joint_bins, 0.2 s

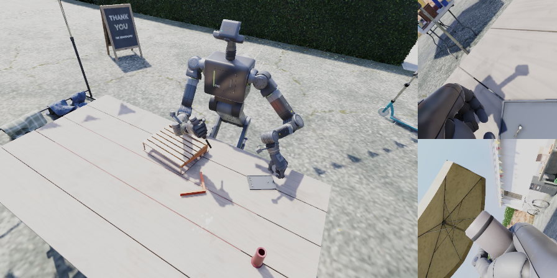R joints 35 0 -24 81 124 -47 17, 493 91 328, -42 75 51, 90 43 11, 0, tips 36 63 103, 20 35 71, 6 34 71, -9 29 67, -21 28 66. L joints 11 51 -9 111 16 -98 78, 416 468 47, 0 0 -100, -45 -89 0, 6, tips 18 -32 107, 18 -62 108, 6 -43 74, -10 -40 66, -21 -39 60. Torso joints 270. Base. Camera 1292 431 948, -70 -29 -65, -42 90 5

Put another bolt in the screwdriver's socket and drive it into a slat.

128 128 128 128 128 128 128 0 128 128 128 128 128 128 128 128 128 128 128 128 128 128 128 134 119 119 123 114 122 138 14 128 128 128 128 128 128 128 128 128 128 128 128 128 128 128 128 128 128 128
